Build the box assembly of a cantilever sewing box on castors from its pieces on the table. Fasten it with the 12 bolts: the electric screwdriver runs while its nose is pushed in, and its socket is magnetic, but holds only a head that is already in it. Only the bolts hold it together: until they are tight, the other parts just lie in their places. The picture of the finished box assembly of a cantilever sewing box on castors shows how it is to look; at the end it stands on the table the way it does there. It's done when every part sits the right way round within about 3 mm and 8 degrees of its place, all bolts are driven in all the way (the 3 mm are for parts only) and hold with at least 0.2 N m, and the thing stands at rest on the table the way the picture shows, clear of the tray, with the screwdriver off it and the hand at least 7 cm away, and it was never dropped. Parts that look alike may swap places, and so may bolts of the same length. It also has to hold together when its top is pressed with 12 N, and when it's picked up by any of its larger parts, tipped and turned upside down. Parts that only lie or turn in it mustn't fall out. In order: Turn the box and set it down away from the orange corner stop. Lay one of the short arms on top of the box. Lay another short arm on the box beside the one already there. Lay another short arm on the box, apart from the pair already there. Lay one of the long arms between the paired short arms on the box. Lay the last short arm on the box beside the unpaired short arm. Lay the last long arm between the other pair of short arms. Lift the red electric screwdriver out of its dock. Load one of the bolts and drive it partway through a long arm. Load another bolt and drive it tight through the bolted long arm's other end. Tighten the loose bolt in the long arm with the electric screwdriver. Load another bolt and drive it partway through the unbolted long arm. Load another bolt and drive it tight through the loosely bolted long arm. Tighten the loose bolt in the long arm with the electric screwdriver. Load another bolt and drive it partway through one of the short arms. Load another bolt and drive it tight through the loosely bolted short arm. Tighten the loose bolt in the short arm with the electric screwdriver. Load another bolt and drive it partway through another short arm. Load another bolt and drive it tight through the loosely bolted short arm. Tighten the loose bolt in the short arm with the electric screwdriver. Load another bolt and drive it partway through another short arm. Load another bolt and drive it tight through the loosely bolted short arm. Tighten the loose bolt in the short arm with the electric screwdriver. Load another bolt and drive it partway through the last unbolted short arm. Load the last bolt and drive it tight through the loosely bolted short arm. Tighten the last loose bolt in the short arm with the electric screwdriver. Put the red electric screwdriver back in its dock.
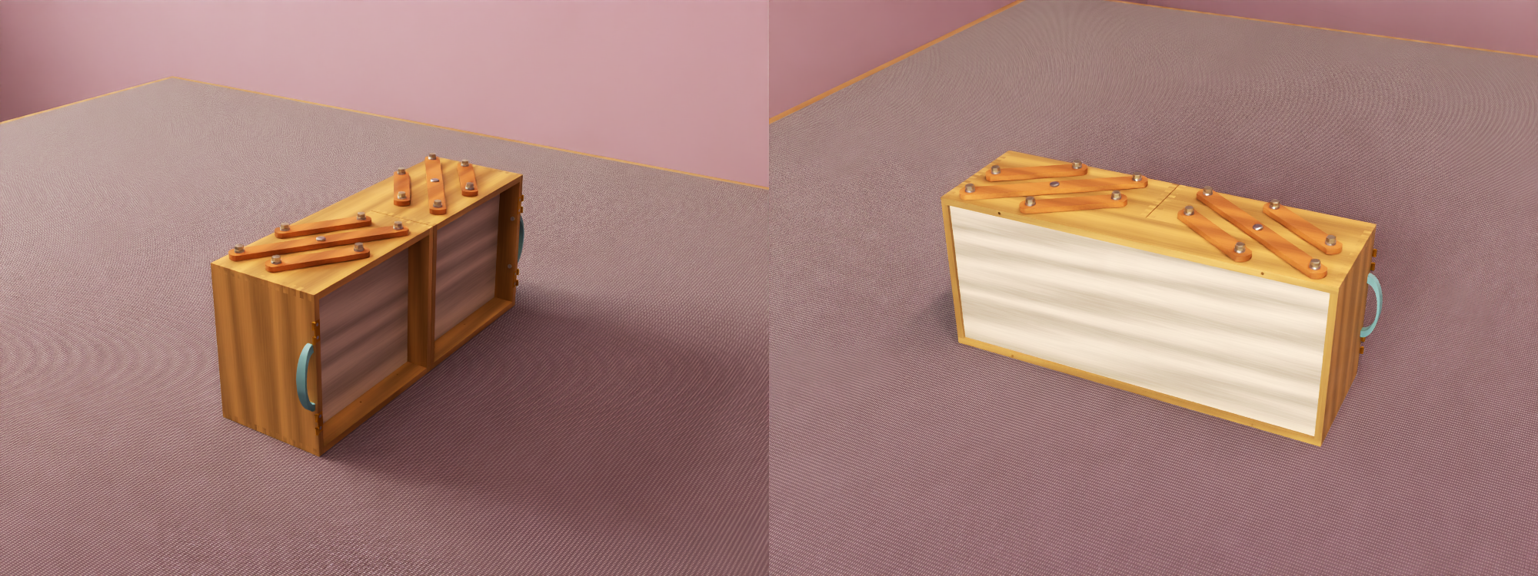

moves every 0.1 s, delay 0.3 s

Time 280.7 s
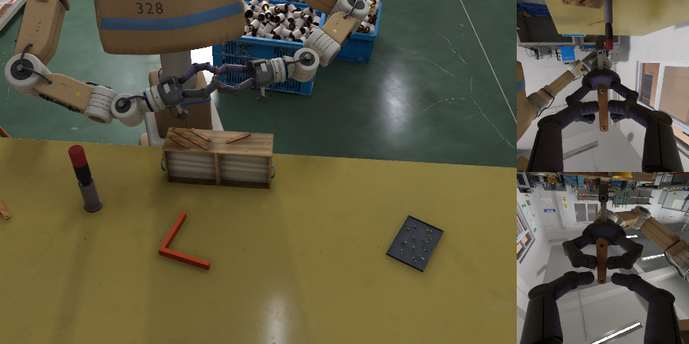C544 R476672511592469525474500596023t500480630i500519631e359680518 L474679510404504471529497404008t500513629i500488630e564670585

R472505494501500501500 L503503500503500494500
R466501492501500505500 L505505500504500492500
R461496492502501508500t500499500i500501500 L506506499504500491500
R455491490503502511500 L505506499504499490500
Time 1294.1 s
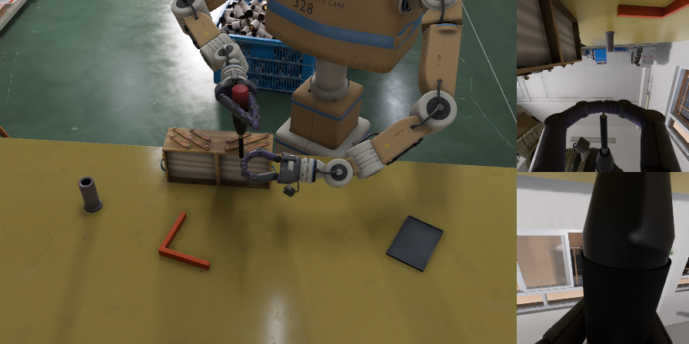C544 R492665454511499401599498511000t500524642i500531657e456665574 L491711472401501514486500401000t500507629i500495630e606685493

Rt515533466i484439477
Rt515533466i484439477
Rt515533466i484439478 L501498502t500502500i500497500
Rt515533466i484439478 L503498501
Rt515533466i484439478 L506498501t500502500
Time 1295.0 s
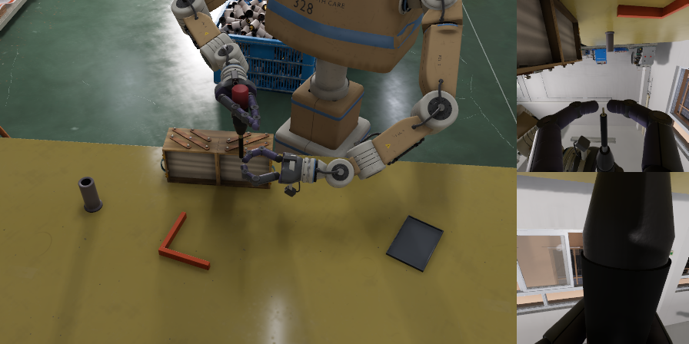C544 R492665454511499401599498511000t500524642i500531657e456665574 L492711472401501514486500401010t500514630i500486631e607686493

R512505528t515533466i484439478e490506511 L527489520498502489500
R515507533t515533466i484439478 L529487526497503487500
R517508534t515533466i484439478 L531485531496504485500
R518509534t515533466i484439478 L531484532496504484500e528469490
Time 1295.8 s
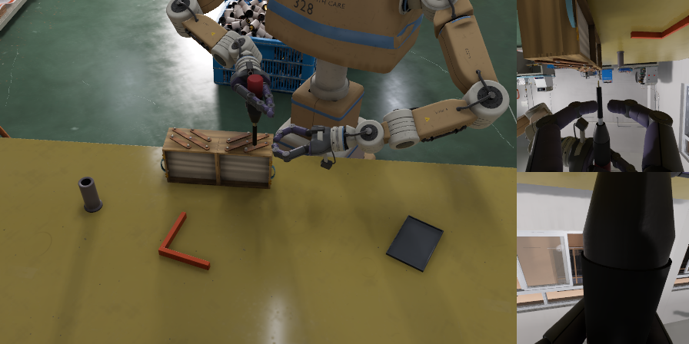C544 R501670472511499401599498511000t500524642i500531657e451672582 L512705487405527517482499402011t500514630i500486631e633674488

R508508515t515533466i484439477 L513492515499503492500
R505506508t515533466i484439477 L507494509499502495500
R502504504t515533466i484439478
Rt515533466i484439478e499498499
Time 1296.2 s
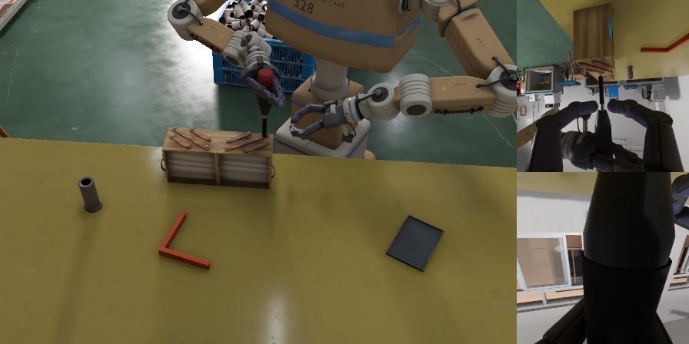C544 R507674484512500401599498512000t500524642i500531657e451678587 L523700498414547519478499402011t500514630i500486631e639664486

R500500502t515533466i484439478
Rt515533466i484439478
Rt515533466i484439478
Rt515533466i484439478
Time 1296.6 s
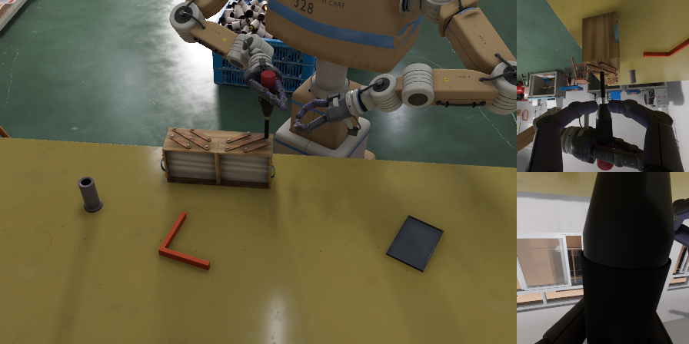C544 R508677486512500401599498512000t500524642i500531657e451680588 L525699500416550520476500403011t500514630i500486631e639662485

Rt515533466i484439478 L500499502
Rt515533466i484439478
Rt515533466i484439478
Rt515533466i484439478
Rt515533466i484439478
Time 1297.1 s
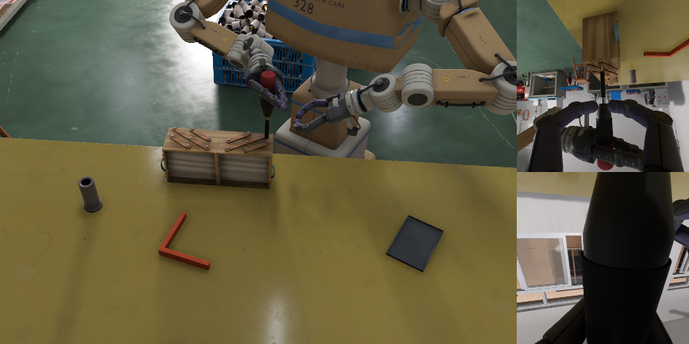C544 R508677486512500401599498512000t500524642i500531657e451679588 L525699500416550520476500403011t500514630i500486631e639662485

Rt515533466i484439478
Rt515533466i484439478
Rt515533466i484439478
Rt515533466i484439478
Rt515533466i484439477
Rt515533466i484439477
Rt515533466i484439478
Rt515533466i484439478
Rt515533466i484439478
Rt515533466i484439478
Rt515533466i484439478
Rt515533466i484439478
Rt515533466i484439478
Rt515533466i484439478
Rt515533466i484439478
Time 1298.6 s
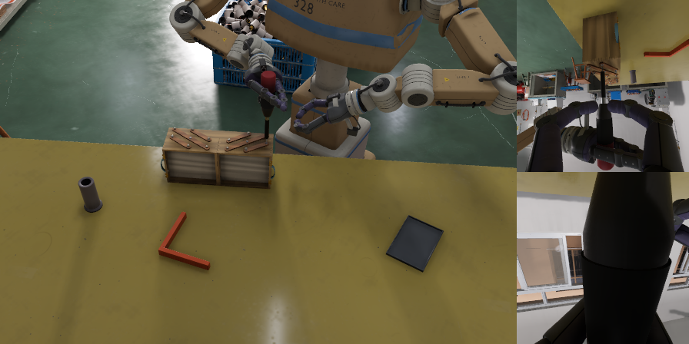C544 R508677486512500401599498512000t500524642i500531657e451679588 L525699500416550520476500403011t500514630i500486631e639662485

Rt515533466i484439478
Rt515533466i484439478
Rt515533466i484439478
Rt515533466i484439478
Rt515533466i484439478
R500499502t515533466i484439478
R499500502t515533466i484439477
R499500501t515533466i484439477
R499500501t515533466i484439478
R500500501t515533466i484439478
R500501502t515533466i484439478
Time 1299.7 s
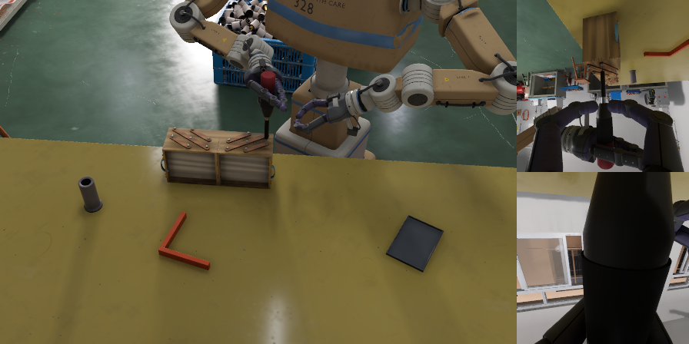C544 R507677486512500401599498512000t500524642i500531657e451680588 L525699500416550520476500403011t500514630i500486631e639662485

Rt515533466i484439478
R500500502t515533466i484439478
Rt515533466i484439478
Rt515533466i484439478
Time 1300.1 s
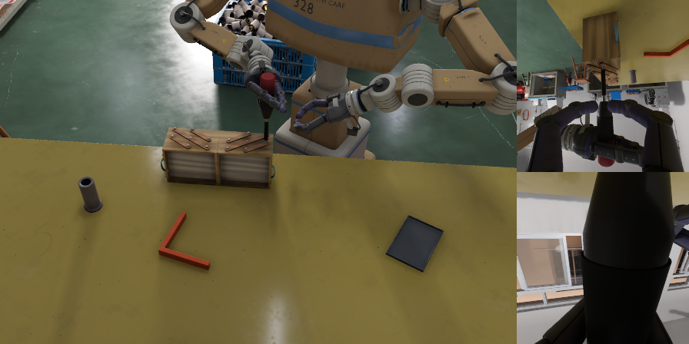C544 R507678485512500401599498512000t500524642i500531657e452680588 L525699500416550520476500403011t500514630i500486631e639662485

Rt515533466i484439478
Rt515533466i484439478
Rt515533466i484439478
Rt515533466i484439478
Rt515533466i484439478
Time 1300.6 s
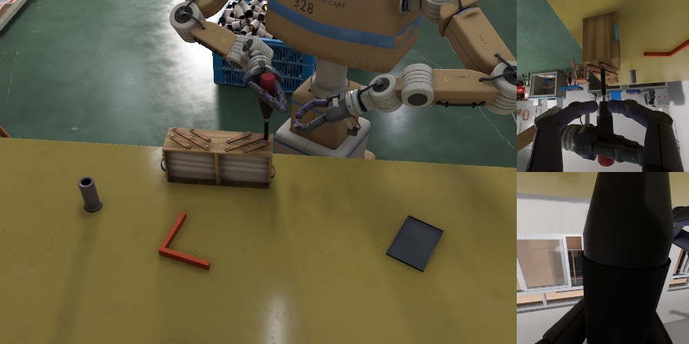C544 R507679486512501401599498512000t500524642i500531657e451680588 L525699500416550520476500403011t500514630i500486631e639662485

Rt515533466i484439478
Rt515533466i484439478
Rt515533466i484439478
Rt515533466i484439477
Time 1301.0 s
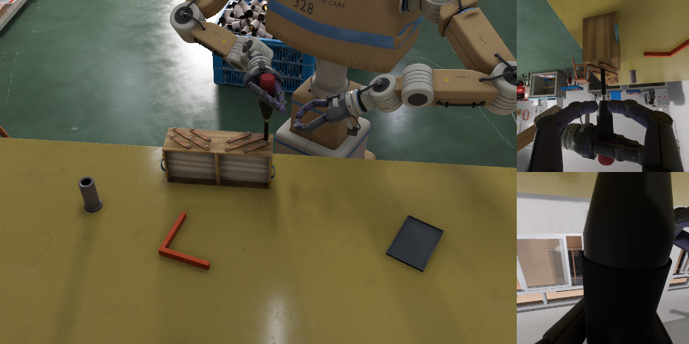C544 R507678486512500401599498512000t500524642i500531657e452680588 L525699500416550520476500403011t500514630i500486631e639662485

Rt515533466i484439477
Rt515533466i484439478
Rt515533466i484439478
Rt515533466i484439478
Rt515533466i484439478
Rt515533466i484439478
Rt515533466i484439478
R500499502t515533466i484439478
Rt515533466i484439478
Rt515533466i484439478
Rt515533466i484439478
Rt515533466i484439478
Rt515533466i484439478
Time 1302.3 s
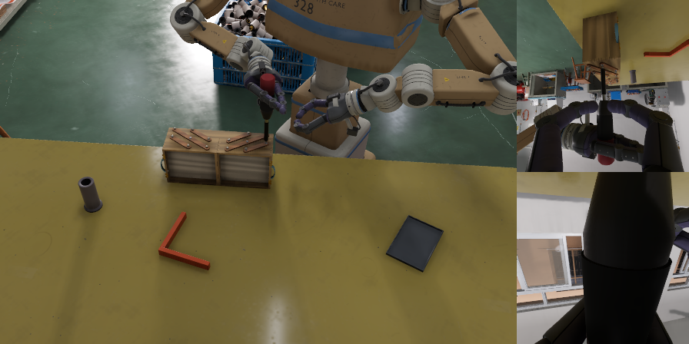C544 R507679486512500401599498512000t500524642i500531657e452680588 L525699500416550520476500403011t500514630i500486631e639662485

R500499502t515533466i484439478
R500499503t515533466i484439478
R500500503t515533466i484439478
R500499503t515533466i484439477
Rt515533466i484439477
R499499502t515533466i484439478
R499500502t515533466i484439478
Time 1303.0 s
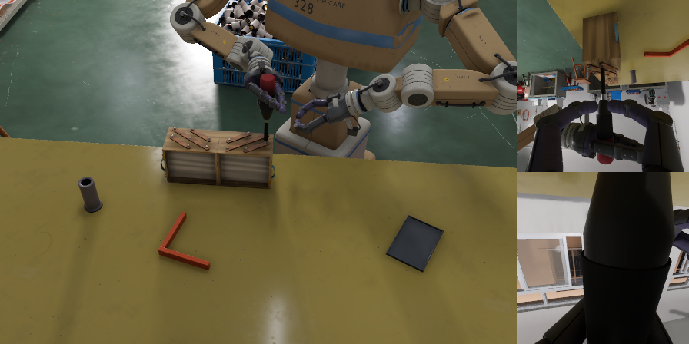C544 R507679486512500401599498512000t500524642i500531657e452681588 L525699500416550520476500403011t500514630i500486631e639662485

R500501502t515533466i484439478
Rt515533466i484439478
Rt515533466i484439478
Rt515533466i484439478
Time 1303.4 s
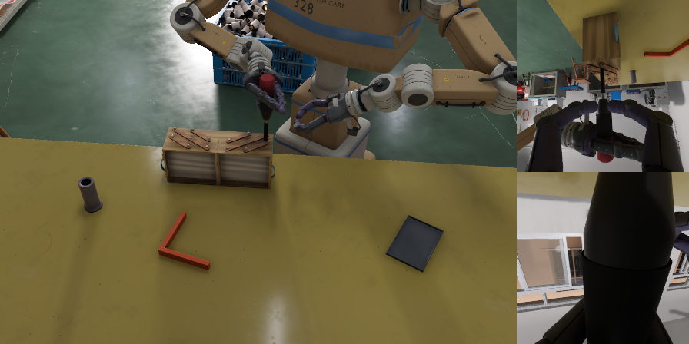C544 R507679486512500401599498512000t500524642i500531657e452681589 L525699500416550520476500403011t500514630i500486631e639662485

Rt515533466i484439478
Rt515533466i484439478
Rt515533466i484439478
Rt515533466i484439478
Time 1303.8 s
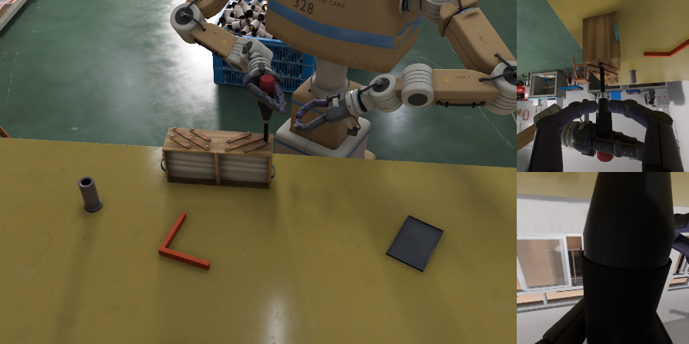C544 R507680486512500401599498512000t500524642i500531657e452681589 L525699500416550520476500403011t500514630i500486631e639662485

Rt515533466i484439478
Rt515533466i484439478
Rt515533466i484439478
Rt515533466i484439478
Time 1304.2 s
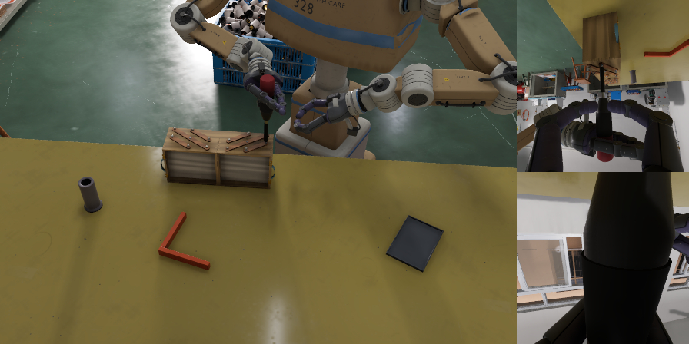C544 R507680486512500401599498512000t500524642i500531657e452681589 L525699500416550520476500403011t500514630i500486631e639662485

Rt515533466i484439478
Rt515533466i484439477
Rt515533466i484439477
Rt515533466i484439478
Rt515533466i484439478
Rt515533466i484439478
Rt515533466i484439478
Rt515533466i484439478
Rt515533466i484439478
Rt515533466i484439478
Rt515533466i484439478
Rt515533466i484439478
Rt515533466i484439478
Rt515533466i484439478
Rt515533466i484439478
Rt515533466i484439478
Rt515533466i484439478
Rt515533466i484439478
Rt515533466i484439478
Rt515533466i484439477
Rt515533466i484439477
Rt515533466i484439478
Rt515533466i484439478
Rt515533466i484439478
Rt515533466i484439478
Rt515533466i484439478
Rt515533466i484439478
Rt515533466i484439478
Rt515533466i484439478
Rt515533466i484439478
Rt515533466i484439478
Rt515533466i484439478
Rt515533466i484439478
Rt515533466i484439478
Rt515533466i484439478
Rt515533466i484439478
Rt515533466i484439477
Rt515533466i484439477
Rt515533466i484439478
Rt515533466i484439478
Rt515533466i484439478
Rt515533466i484439478
Rt515533466i484439478
Rt515533466i484439478
Rt515533466i484439478
Rt515533466i484439478
Rt515533466i484439478
Rt515533466i484439478
Rt515533466i484439478
Rt515533466i484439478
Rt515533466i484439478
Rt515533466i484439478
Rt515533466i484439478
Rt515533466i484439478
Rt515533466i484439477
Rt515533466i484439477
R500500502499500500500t515533466i484439478
R500502502t515533466i484439478
R500504502499500500500t515533466i484439478
R500505501t515533466i484439478
R500504501499500500500t515533466i484439478
R499504501t515533466i484439478
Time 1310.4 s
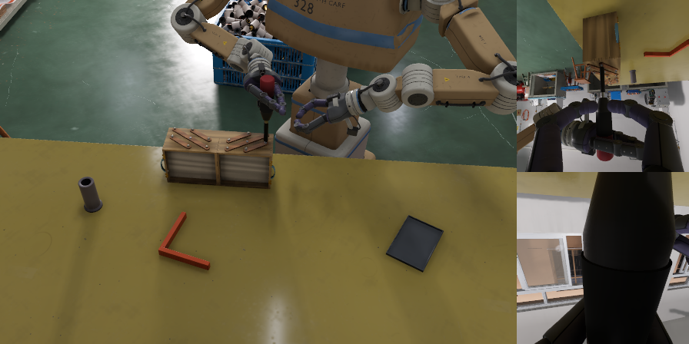C544 R507680486512499401599498512000t500524642i500531657e452681589 L525699500416550520476500403011t500514630i500486631e639662485

Rt515533466i484439478
Rt515533466i484439478
Rt515533466i484439478
Rt515533466i484439478
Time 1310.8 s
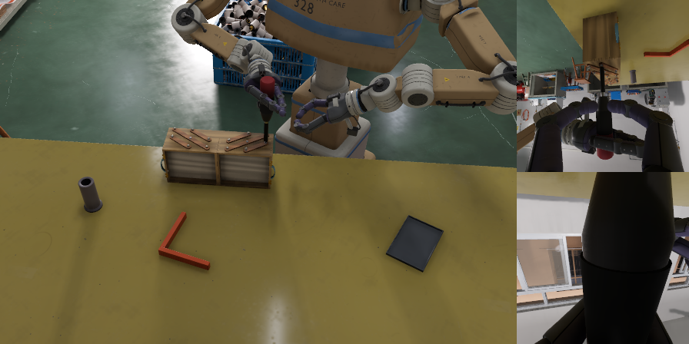C544 R507681486512499401599498512000t500524642i500531657e452682589 L525699500416550520476500403011t500514630i500486631e639662485

R499503502t515533466i484439478
R500503502t515533466i484439478
R500504502498500501500t515533466i484439478
R501505501498500503500t515533466i484439478
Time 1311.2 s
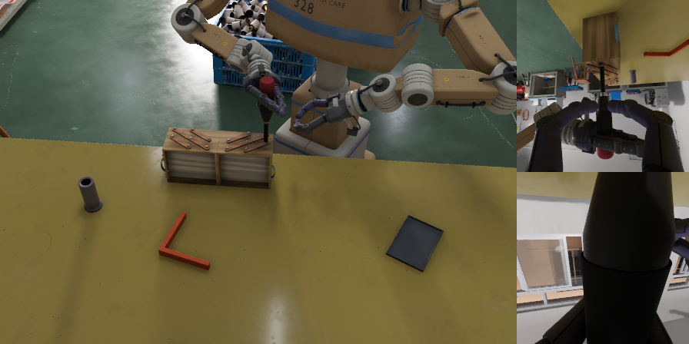C544 R507681486512500401599498512000t500524642i500531657e452682589 L525699500416550520476500403011t500514630i500486631e639662485

R501506501499500506500t515533466i484439478
R502506501499500507500t515533466i484439477
R502507501499500508500t515533466i484439477
R501507501498500508500t515533466i484439478
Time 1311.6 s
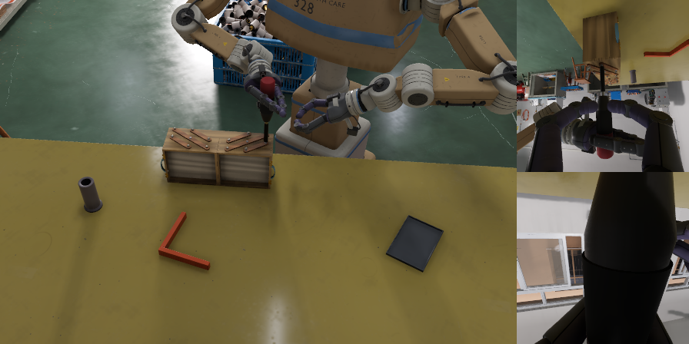C544 R508681486512500401599500512000t500524642i500531657e452682589 L525699500416550520476500403011t500514630i500486631e639662485

R499507501498500506500t515533466i484439478
R498507501t515533466i484439478
R498507501497500503500t515533466i484439478
Rt515533466i484439478
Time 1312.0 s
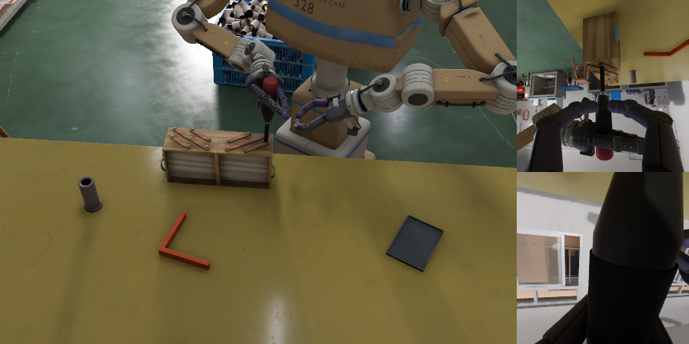C544 R509682486512502401599509512000t500524642i500531657e452681588 L525699500416550520476500403011t500514630i500486631e639662485

Rt515533466i484439478
Rt515533466i484439478
Rt515533466i484439478
R498507502t515533466i484439478
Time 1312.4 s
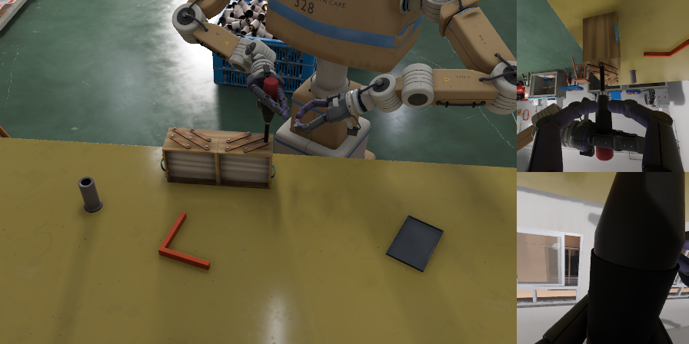C544 R509682486512503401599510512000t500524642i500531657e453681587 L525699500416550520476500403011t500514630i500486631e639662485

Rt515533466i484439478
Rt515533466i484439478
Rt515533466i484439478
Rt515533466i484439478
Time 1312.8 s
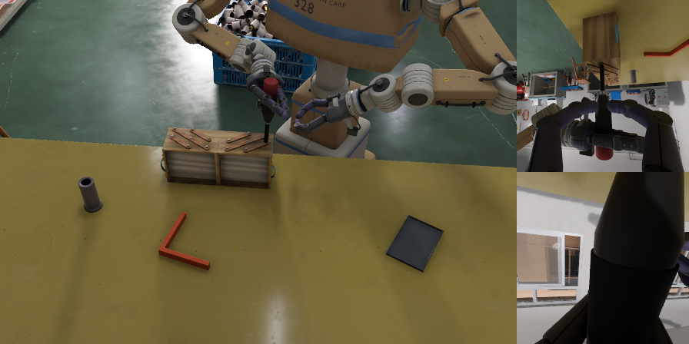C544 R509682486512503401599510512000t500524642i500531657e453681587 L525699500416550520476500403011t500514630i500486631e639662485

Rt515533466i484439478
Rt515533466i484439478
R498506501t515533466i484439478
Rt515533466i484439478
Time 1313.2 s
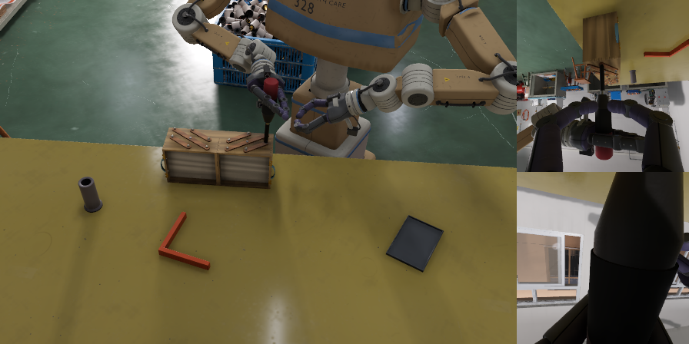C544 R509682486512503401599510512000t500524642i500531657e453681587 L525699500416550520476500403011t500514630i500486631e639662485

R498506501t515533466i484439478
Rt515533466i484439478
Rt515533466i484439477
Rt515533466i484439477
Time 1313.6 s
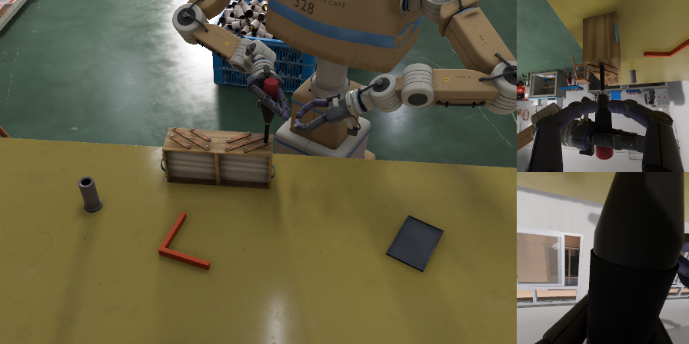C544 R509682486512503401599510512000t500524642i500531657e453681587 L525699500416550520476500403011t500514630i500486631e639662485

Rt515533466i484439478
R498506501t515533466i484439478
Rt515533466i484439478
R498505501t515533466i484439478
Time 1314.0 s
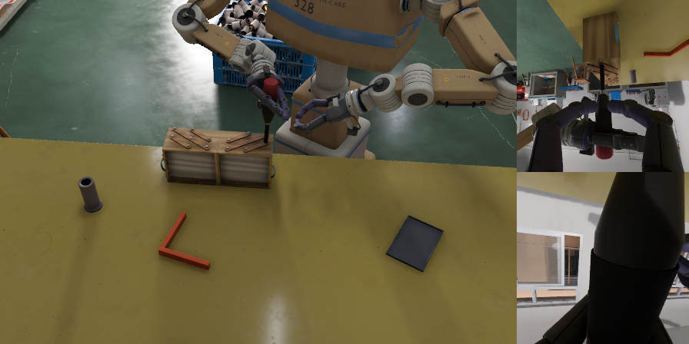C544 R509682486512503401599510512000t500524642i500531657e453681587 L525699500416550520476500403011t500514630i500486631e639662485

R497503502498500500500t515533466i484439478
R496500502498500497500t515533466i484439478
R496497502498500495500t515533466i484439478
R496496502498499494500t515533466i484439478
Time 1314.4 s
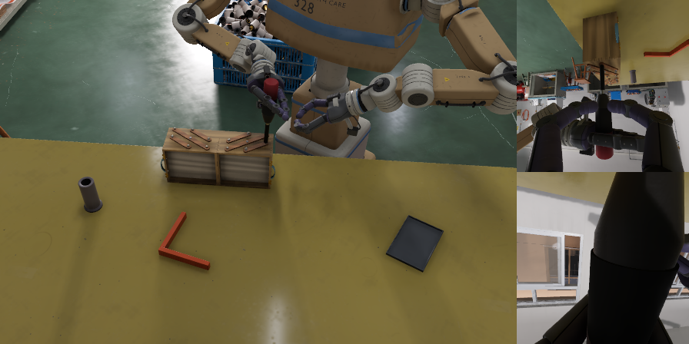C544 R509683486512503401599510512000t500524642i500531657e453681587 L525699500416550520476500403011t500514630i500486631e639662485

R496497502498499494500t515533466i484439478e497499502
R498498502498500495500t515533466i484439478
Rt515533466i484439478
Rt515533466i484439478
